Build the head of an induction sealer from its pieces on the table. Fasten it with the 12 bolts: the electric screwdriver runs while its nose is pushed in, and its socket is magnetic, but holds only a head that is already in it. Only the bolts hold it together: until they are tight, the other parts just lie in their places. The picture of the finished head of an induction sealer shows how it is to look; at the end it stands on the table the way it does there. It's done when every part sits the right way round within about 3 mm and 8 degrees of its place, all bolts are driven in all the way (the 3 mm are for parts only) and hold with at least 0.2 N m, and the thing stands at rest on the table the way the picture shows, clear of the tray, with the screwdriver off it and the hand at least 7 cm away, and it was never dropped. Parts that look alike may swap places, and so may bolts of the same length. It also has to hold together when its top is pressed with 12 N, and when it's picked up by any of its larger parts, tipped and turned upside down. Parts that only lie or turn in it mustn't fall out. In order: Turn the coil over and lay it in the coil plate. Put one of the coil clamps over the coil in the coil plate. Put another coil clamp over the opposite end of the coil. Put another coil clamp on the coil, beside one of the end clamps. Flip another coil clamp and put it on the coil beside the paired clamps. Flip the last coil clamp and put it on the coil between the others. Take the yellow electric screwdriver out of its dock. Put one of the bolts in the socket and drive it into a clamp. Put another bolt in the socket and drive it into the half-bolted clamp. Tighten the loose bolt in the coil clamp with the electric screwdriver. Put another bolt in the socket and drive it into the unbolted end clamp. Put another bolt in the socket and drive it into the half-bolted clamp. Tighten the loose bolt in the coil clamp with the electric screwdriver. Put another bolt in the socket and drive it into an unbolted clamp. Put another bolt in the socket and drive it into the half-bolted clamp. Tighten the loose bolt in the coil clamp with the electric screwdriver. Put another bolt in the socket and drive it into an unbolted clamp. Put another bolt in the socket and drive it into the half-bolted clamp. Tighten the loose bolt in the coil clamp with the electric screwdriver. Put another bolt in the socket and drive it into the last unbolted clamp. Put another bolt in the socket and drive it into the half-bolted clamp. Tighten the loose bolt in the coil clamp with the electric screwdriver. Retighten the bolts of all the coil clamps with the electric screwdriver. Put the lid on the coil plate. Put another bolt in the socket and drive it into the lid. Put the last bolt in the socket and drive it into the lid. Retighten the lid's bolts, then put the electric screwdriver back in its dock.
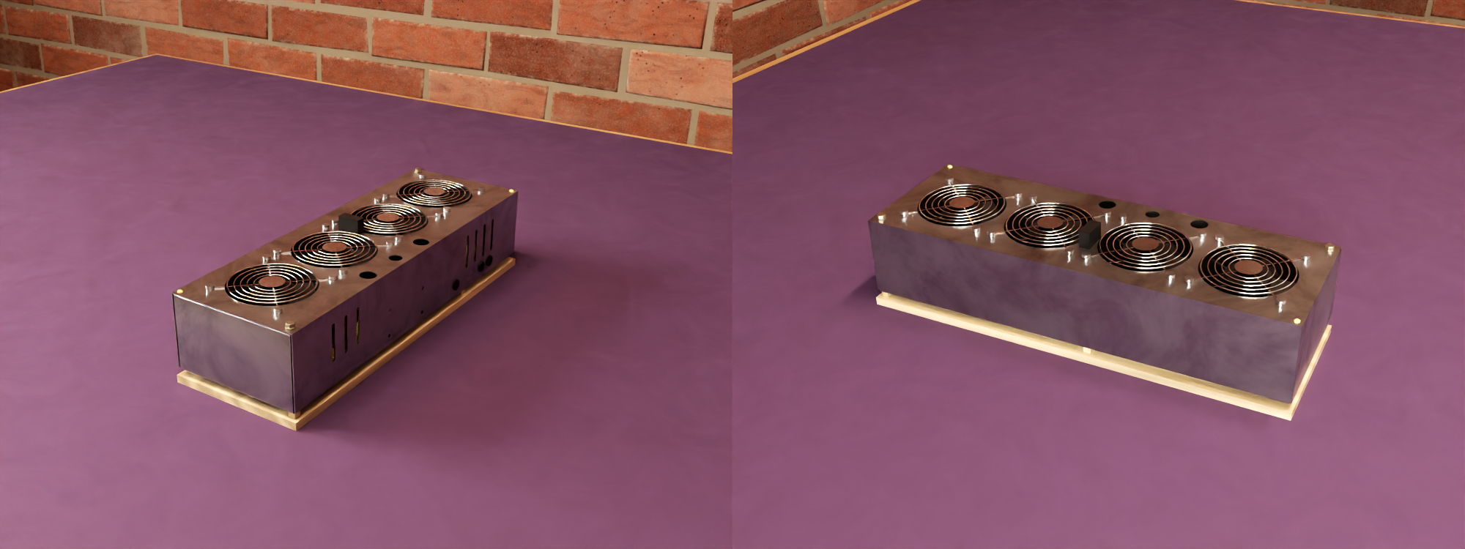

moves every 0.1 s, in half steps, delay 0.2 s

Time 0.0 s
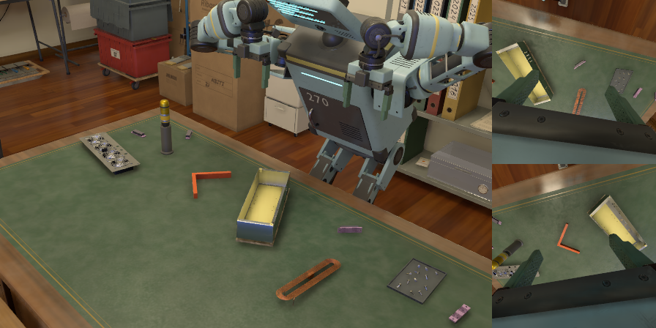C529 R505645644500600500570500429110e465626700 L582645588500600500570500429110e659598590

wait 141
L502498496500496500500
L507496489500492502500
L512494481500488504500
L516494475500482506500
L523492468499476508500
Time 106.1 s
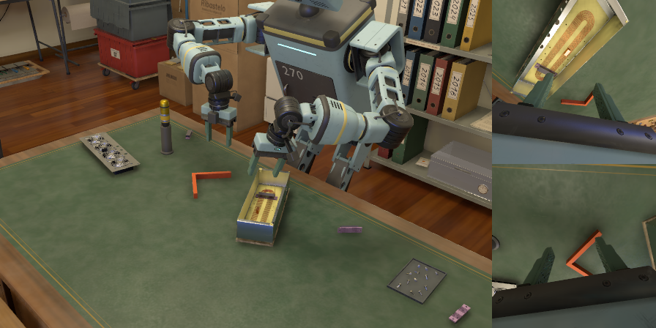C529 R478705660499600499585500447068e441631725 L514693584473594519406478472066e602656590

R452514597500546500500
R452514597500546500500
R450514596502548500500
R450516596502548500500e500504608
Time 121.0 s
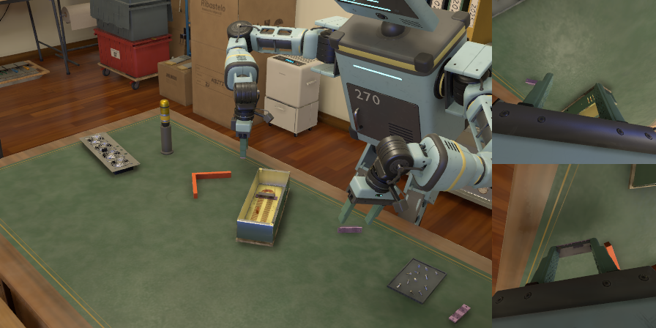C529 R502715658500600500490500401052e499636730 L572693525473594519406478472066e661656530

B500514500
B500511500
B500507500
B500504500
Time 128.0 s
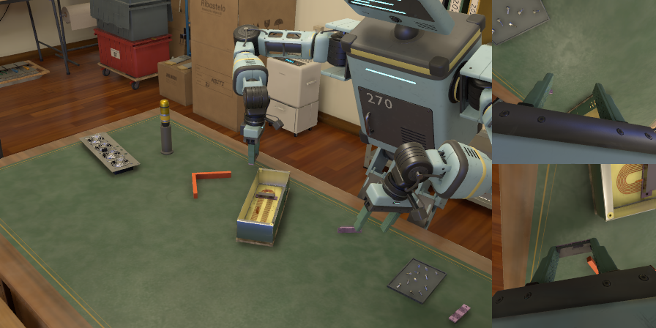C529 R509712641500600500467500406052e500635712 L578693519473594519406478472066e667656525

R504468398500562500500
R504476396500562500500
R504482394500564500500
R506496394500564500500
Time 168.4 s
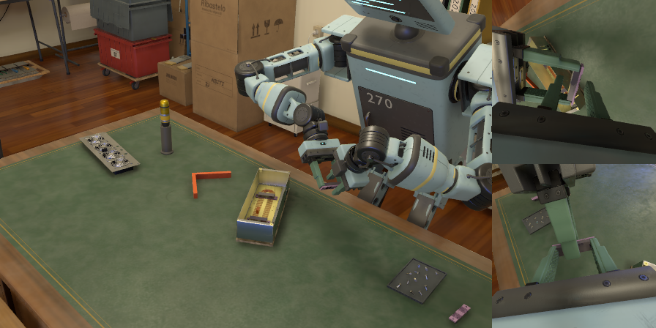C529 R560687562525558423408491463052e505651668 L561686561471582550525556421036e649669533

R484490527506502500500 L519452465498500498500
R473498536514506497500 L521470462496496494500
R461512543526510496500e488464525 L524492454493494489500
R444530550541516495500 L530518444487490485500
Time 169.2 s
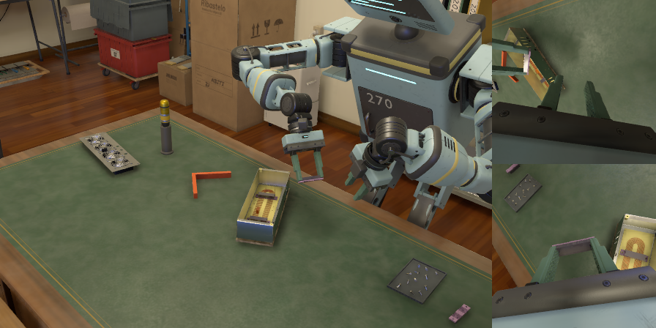C529 R543693579517583447402507481052e500639677 L572683539480592534541539418036e655661528

R420542570556534506500 L539538433477484480500
R425538566552534508500e503482488 L530530450481488486500
R431534559545530510500 L518520469489494491500
R446526546535522509500 L509510483494496496500
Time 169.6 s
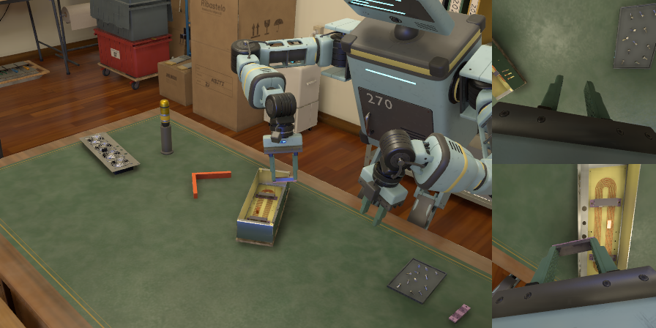C529 R527702594506598482401508509052e500635676 L580692525490598516555519418036e659659527

R465518531523514508500 L503504492496498498500
R481508515514508505500
R494504506506504502500
hold
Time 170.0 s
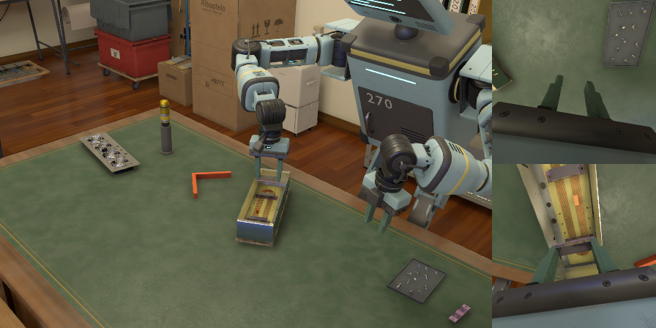C529 R519706602501600500402501522052e501634674 L581693522492599513557515419036e659659527

hold
hold
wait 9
R498506500
R498516500498500500500
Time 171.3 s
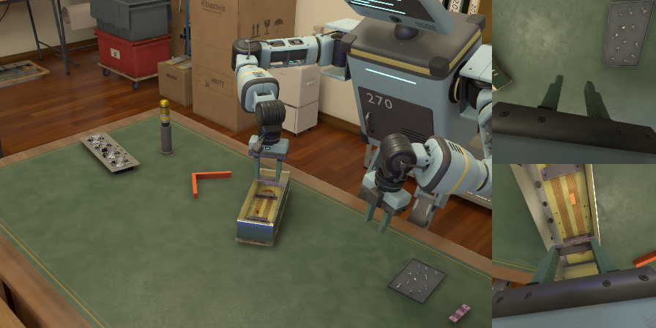C529 R518706602500600501402500522052e501634674 L581693523492599513556515419036e659659527

R500530500
R500540500
R500548500
R500552502
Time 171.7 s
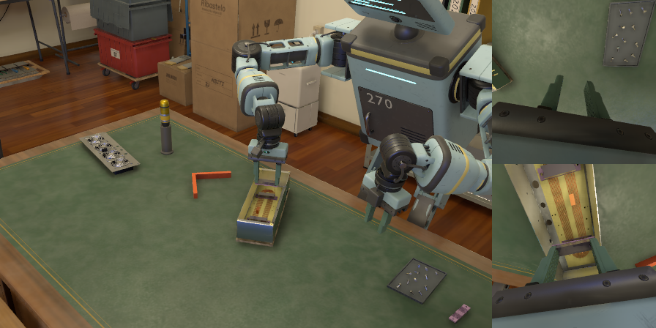C529 R518712602500600500402500522052e501637674 L581693523492599513556515419036e659659527

R498548502
R496536502
R496524498
R498516498e502502496
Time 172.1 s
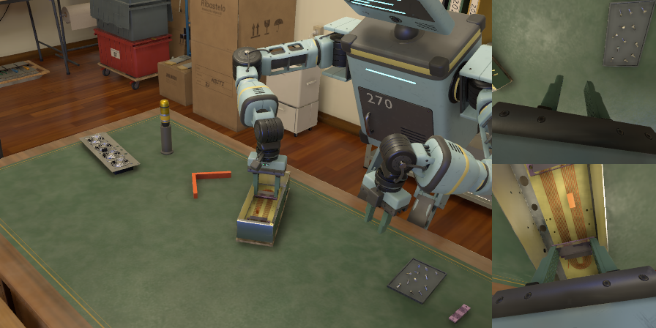C529 R518721602501600500402500522052e502642673 L581693523492599513556515419036e659659527

R500510500
R500508500
R500508500
L500500500
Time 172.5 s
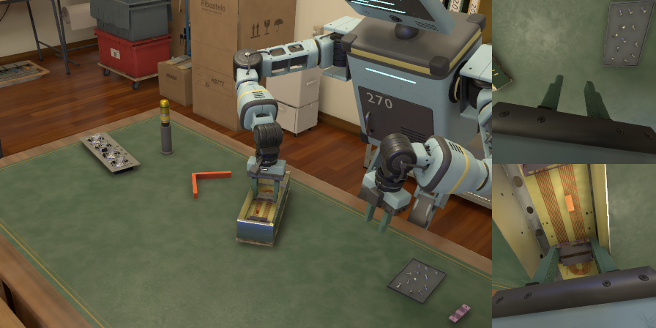C529 R518725602500600500402500522052e502643672 L581693523492599513556515419036e659659527

hold
hold
hold
hold
hold
hold
R500502500
R500504500
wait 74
R500504500500500500505
hold
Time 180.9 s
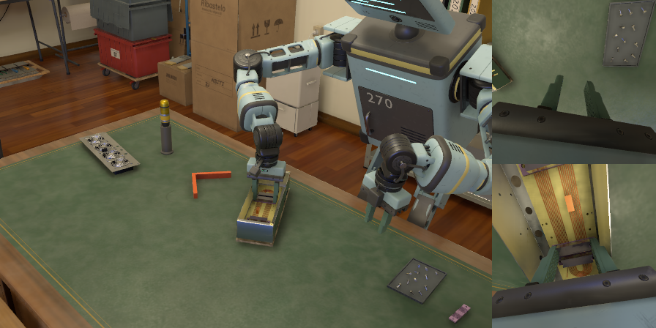C529 R517725602501600500402501522052e502644672 L582693523492599513556515419036e659659527

hold
hold
R498500500 L502502498500500500508
R500496500 L508504495
R502490500 L517508487500498498500
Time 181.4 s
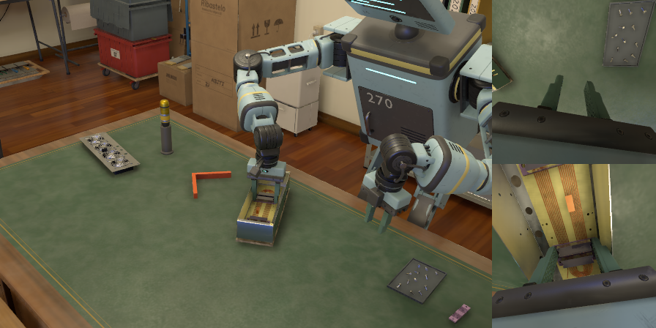C529 R518726602500600500402500522057e502644672 L582693523492599513556515419036e659659527

R502478498 L530514472498498498500
R504466498 L545522459496496498500
R502446498 L562528449494496498500
R502430498 L573532443494496496500e562494497
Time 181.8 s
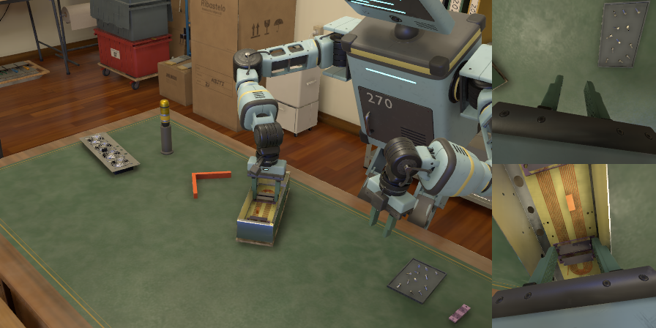C529 R518723602500600500403500522057e502643672 L585695519493599512557514419036e662659526

R500430498 L577534442494494496500
R502446500 L577534440494494496500
R500470500500500500500 L575532440494494496500
L575534442494494496500
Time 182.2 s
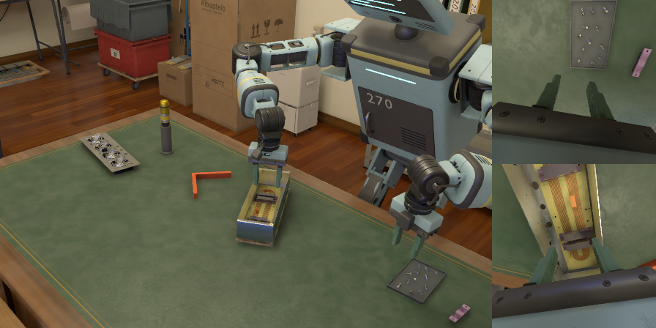C529 R518710601500600500402500522057e501637674 L600702507495600508561509421044e675659526

L575534444494496498500
L572532447494496498500
L564528453494496496500
L551526460494496496500
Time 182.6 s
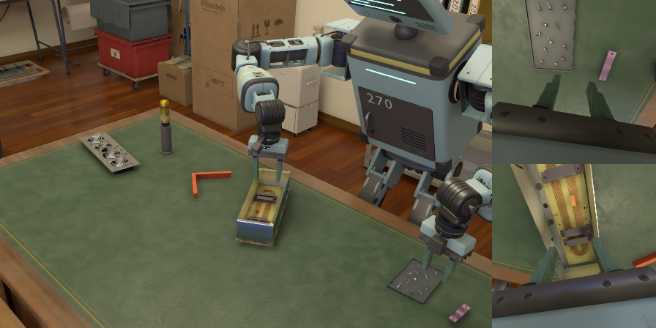C529 R518706601500600500402500522057e501635674 L616709494498600504564505423044e686658527

L536518471
L521510482498498500500
hold
hold
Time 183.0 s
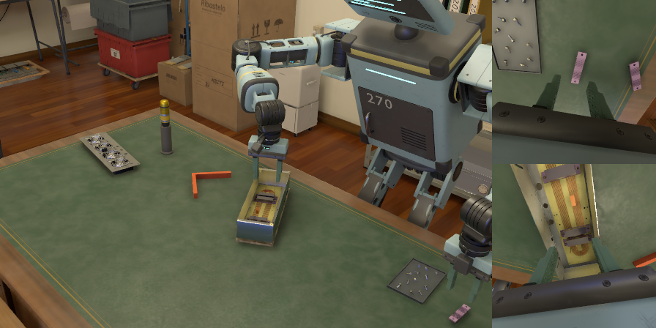C529 R518706601500600500402500522057e501635674 L628714485500600500566501425044e691658528

hold
hold
L500500500
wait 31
L500502500500500500490
L502522502
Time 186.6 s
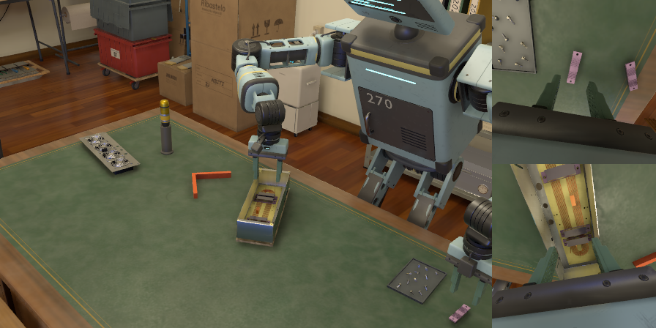C529 R518706601500600500402500522057e501635674 L628715484500600500566500425044e692658528

L506550506
L504564506e500514506
L500560502
L498544502
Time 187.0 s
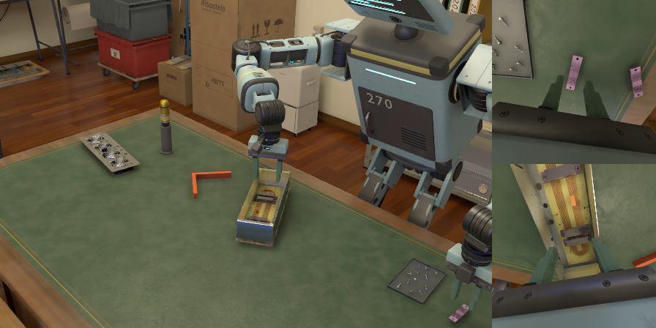C529 R518706601500600500402500522057e501635674 L629723485500600500566500425034e692660529

L500530502
L502512500
L502504500
hold
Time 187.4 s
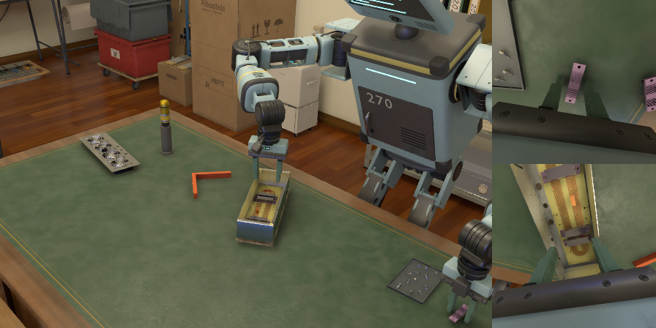C529 R518707601500600500402500522057e501635674 L629730485500600500566500425034e691662530

L500500498500500500475
hold
hold
hold
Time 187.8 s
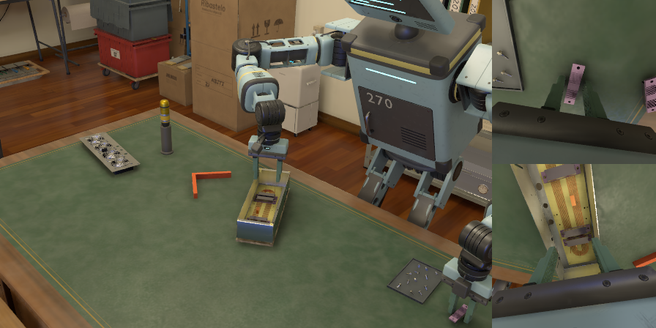C529 R518706601500600500402500522057e501635674 L629730485500600500566500425016e691662530

hold
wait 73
R500500498498500500511 L500496502
R502498494496504496500 L500484502
R503496486493510487500 L498468502
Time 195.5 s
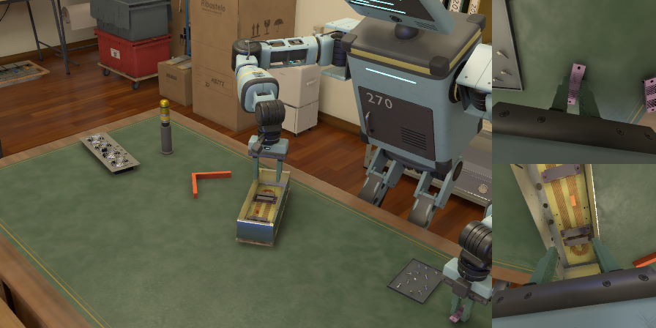C529 R518706601500600500402500522058e501635674 L629730485500600500566500425016e691662530

R504490472486520475500 L487454507504502504500
R505484458481528462500 L473450518507504511500
R506480448478536452500e497524516 L450458530512510521500
R507476442478538446500 L430470543518514527500
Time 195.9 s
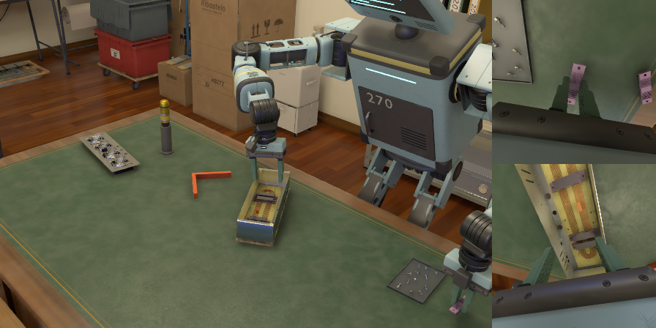C529 R519704596517598489408520534068e500638677 L626721487496600502565505424016e692660529

R507472440480536442500 L416472554519516534500
R507470440485536441500 L407468561521518540500e488510501
R507470442487534437500 L405466563521518544500
R507468442489530435500 L405464561521516544500
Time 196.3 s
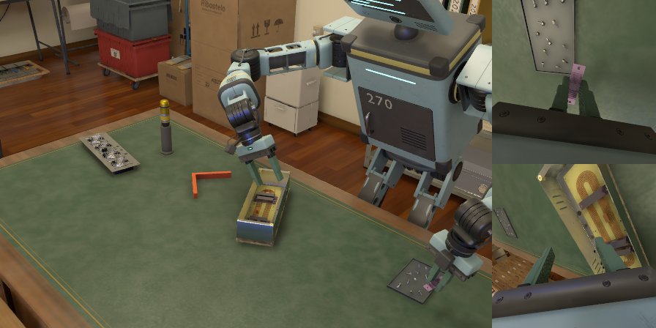C529 R520700585545583469433555549068e501643678 L612715497477596516554526420016e690661529

R504468444493526433500 L409462561519516544500
R504466444495522431500 L411460561517516545500
R502464446497518432500 L409460559517514545500
R504464446497514432500 L407460557517514545500
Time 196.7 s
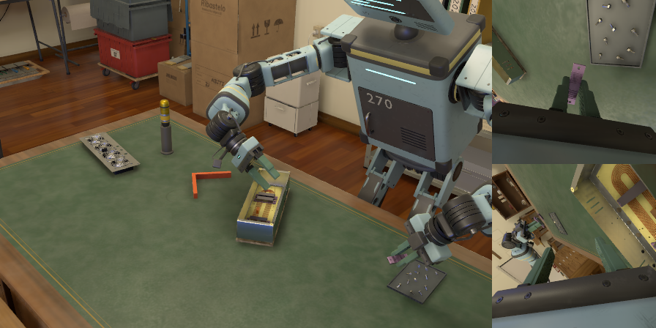C529 R521692571573546449485583554068e505657671 L589706512448578536528554421016e685667530

R510468447499510436500 L407458555514512547500e461536513
R520476445500506444500 L410458553512510547500
R538480449501504460500 L412458553512508547500
R548488454500502476500 L411460555512508549500
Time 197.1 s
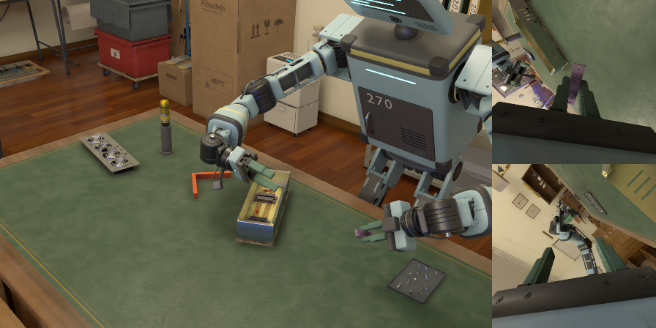C529 R523685559581508443529580553068e515665656 L570697525430552549499568427016e676675533

R539494467 L411458555510506549500
R526500480500500496500 L416462554510504547500
R511500493 L426464548509502543500
R502502498 L437470541507500537500
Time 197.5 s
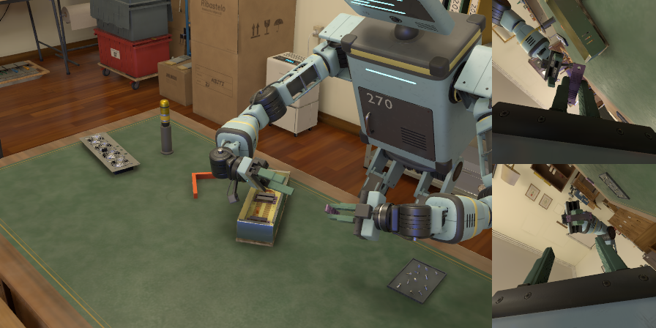C529 R530683552581499442538576552068e519667651 L553689535420524556474569433016e666684539

R500500500 L456480529506500525500
L475490516505500514500
L490494505e492500503
L498498502500500502500
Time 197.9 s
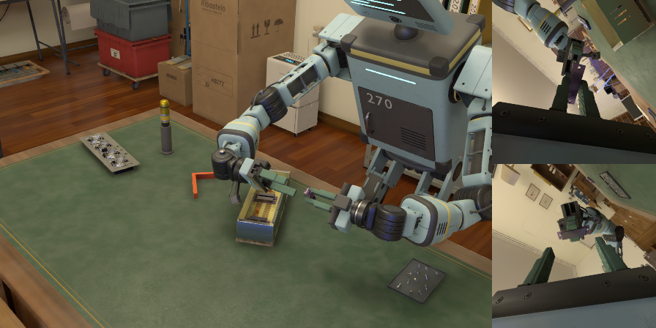C529 R531683551581499442539576553068e520667650 L541683544418501557457565437016e654692548

hold
hold
hold
hold
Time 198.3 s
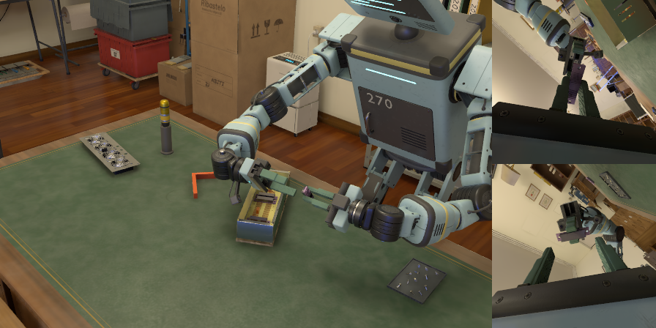C529 R531683551581499442538576553068e520667650 L541683544418500557456564437016e654691548

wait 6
R506500494500500502500
R524500480502500504500
R539498469
R543500467
R536502473500500502500
R523500482
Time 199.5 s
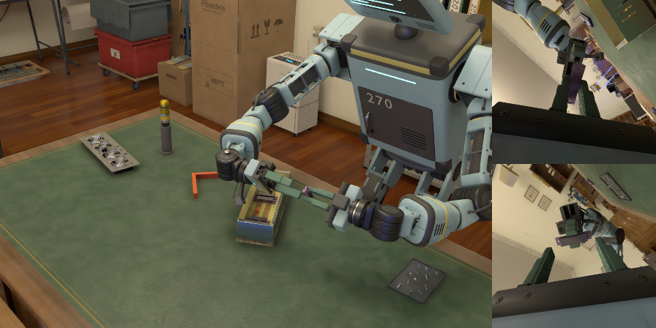C529 R535683547582501442537576553068e521667648 L541683544418500557456564437016e654691548

R513498491
hold
hold
R500502500500500500482
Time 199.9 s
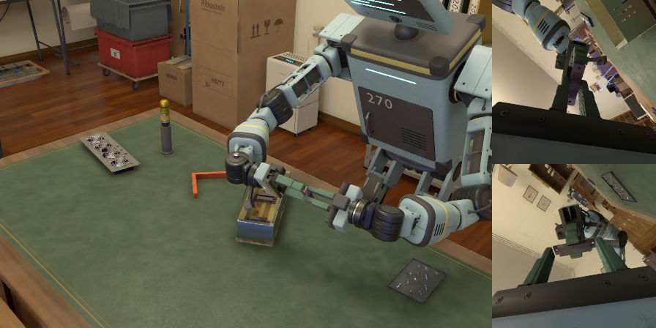C529 R541683543582501442536577553068e524666645 L541683544418500557456564437016e654691548

hold
R500500500
hold
hold
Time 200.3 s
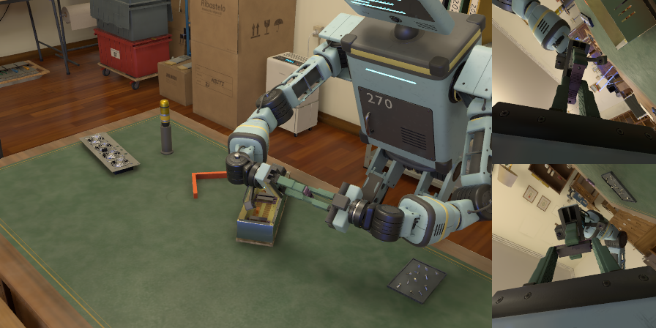C529 R541683543582501442536577553052e524667644 L541683544418500557456564437016e654691548

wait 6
L500500500500500500520
hold
hold
hold
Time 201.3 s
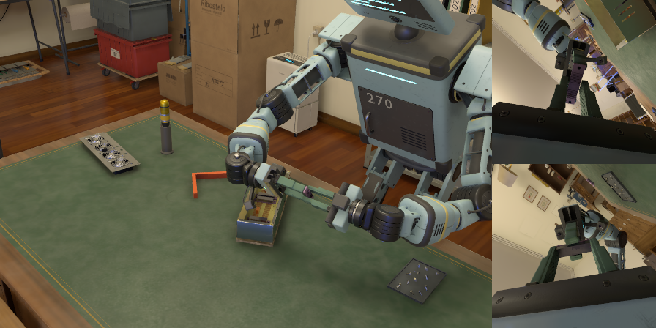C529 R541683543582501442536577553052e524667644 L541683544418500557456564437028e654691548

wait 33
L502500498
L511500493
R498500500 L523500484
R494500504 L542500471
R485500509 L553500462498500500500
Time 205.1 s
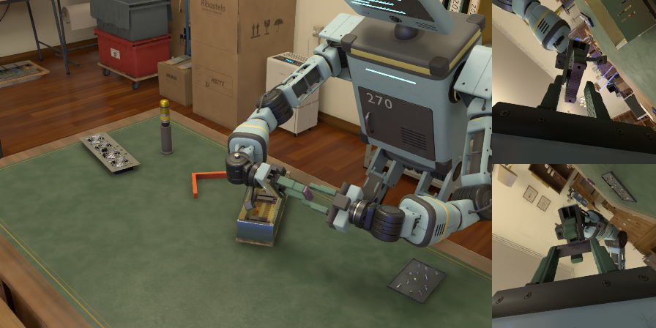C529 R541683543582501442536577553052e524667644 L542683543418500557456564437036e655691547

R476502520500500506500 L555500462494500498500
R472508530501498516500 L549504468487502491500
R475516538500496532500 L540508473475502484500
R478524544500494548500 L536512477462504477500e537454461
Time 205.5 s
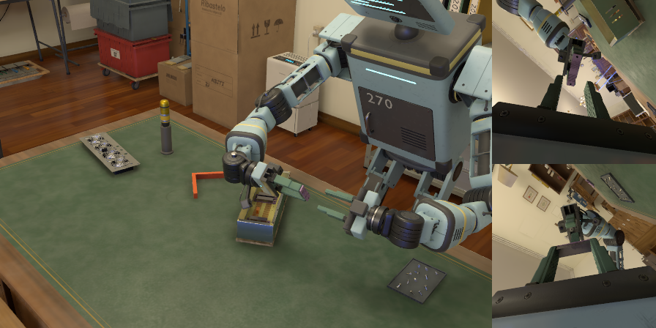C529 R537684546582504442534578553052e521666648 L553683535418503557457563435036e663689544

R480530553501490560500 L538518477450506468500
R477534560501486566500 L542520473445508464500
R475536564503482568500 L546522472445512462500
R473534564505476569500 L549520470445516460500
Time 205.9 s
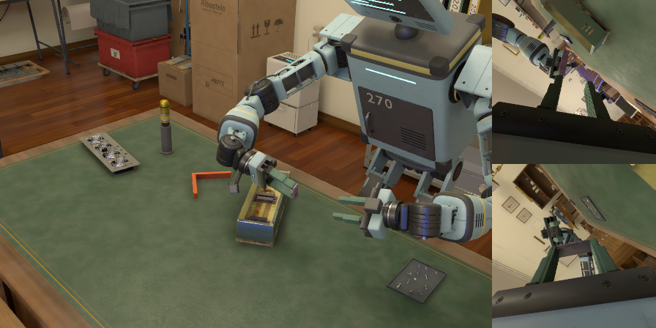C529 R533689556577535447499584555052e510658660 L561686529423536553465547419036e670678535

R473534564507472567500 L549518468445518458500
R473534566509470565500e478436524 L549516468449520458500
R471532568511466563500 L545512469455520462500
R468530570515464561500 L538508473464518467500
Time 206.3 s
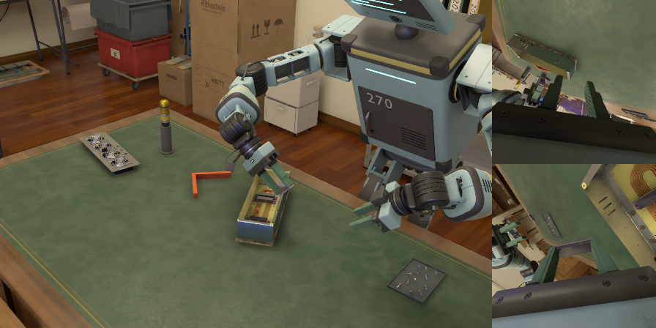C529 R527697571558572462450568553052e504646668 L572691523446575538465521409036e671666529

R471530568520462558500 L525506482476512476500
R471526564522460554500 L513504491485508485500
R473522558522462548500 L506502496
R476518548519470540500
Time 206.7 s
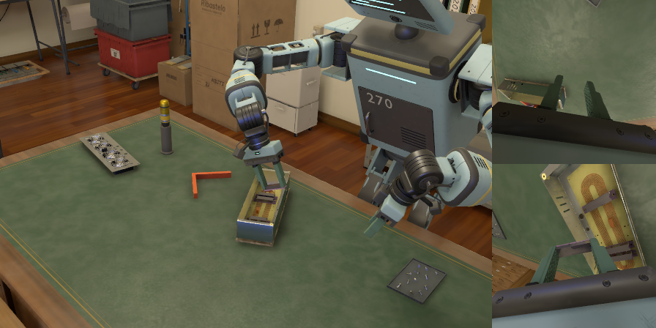C529 R521703585527595485414531540052e502636669 L579693517466591523457507410036e668661527

R483512533514480525500
R490506519511488515500
R495502508506494506500
R500500502
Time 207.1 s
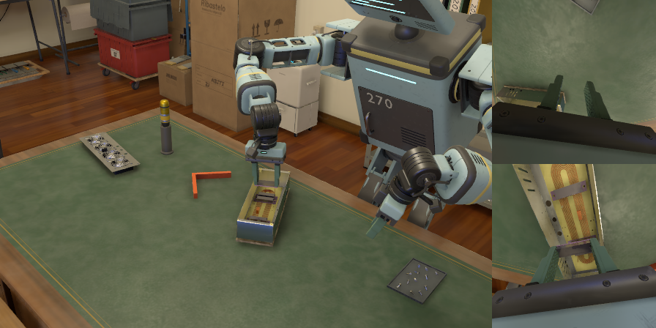C529 R517706594505600499403505525052e503632668 L579693517468592522456506410036e668661527

hold
R500500500
hold
hold
hold
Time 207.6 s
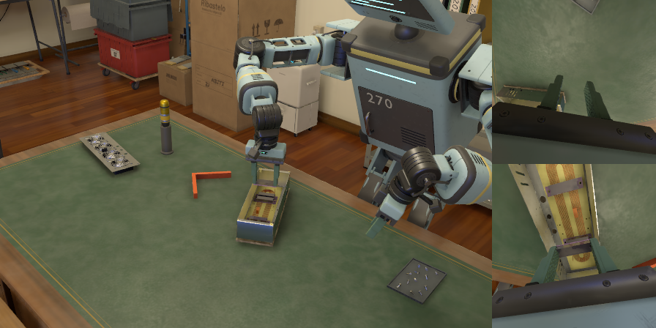C529 R517707595502600502403502522052e503632667 L579693517468592522456506410036e668661527

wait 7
R500504500
R500512502500500502500
R500526502
R500538502500498502500
R500548502
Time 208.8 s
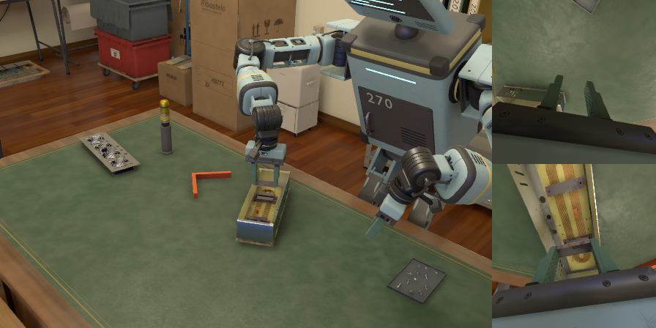C529 R517709595501600502403501522052e503633667 L579693517468592522456506410036e668661527

R500552502
R498548502e505520492
R496538502
R496528500
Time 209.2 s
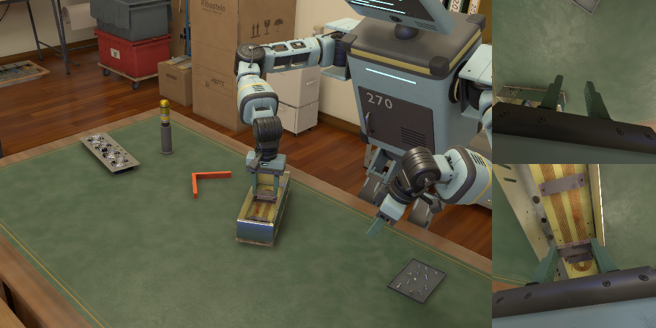C529 R517718596501600502402500522052e504637666 L579693517468592522456506410036e668661527

R498520500
R500512498
R500510500
R500508500
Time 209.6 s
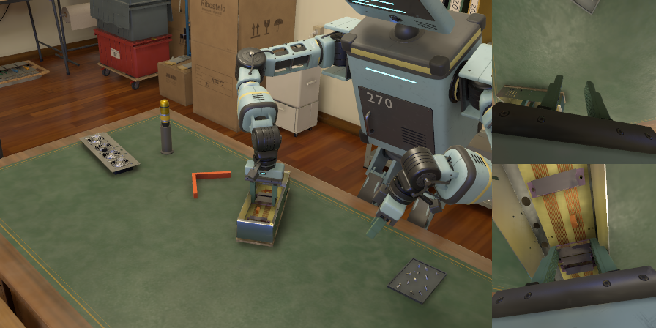C529 R516724596501600502402500522052e504640665 L579693517468592522456506410036e668661527

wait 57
R500500500
hold
R502500500
hold
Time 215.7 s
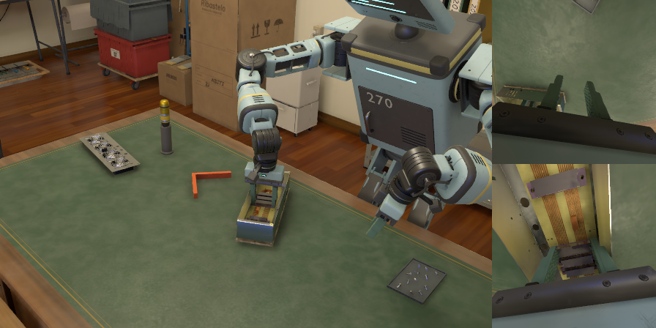C529 R516725596501600502402500522052e504641664 L579693517468592522456506410036e668660527

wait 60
R500502500500500500505
hold
hold
hold
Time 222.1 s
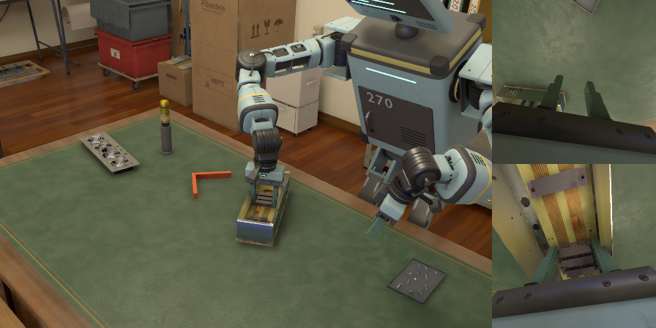C529 R516726596501600502402500522057e505641664 L579693517468592522456506410036e668660527

L500500500500500500508
R502496500 L508502495500494498500
R502492500 L519506485502488494500
R502480500 L536512471505478490500
R504468498 L553518460507466487500
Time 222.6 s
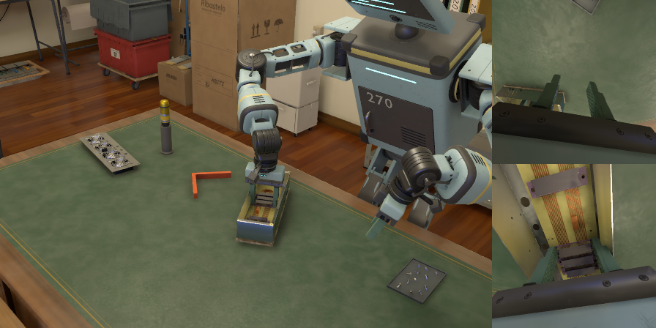C529 R517725596501600502402500522057e504641664 L580693516469593521459507409044e669660527

R504450498 L570524447507454483500
R504436500 L581526440508446479500
R502434500 L587526441508444479500e548486500
R500444500 L587528443508442481500
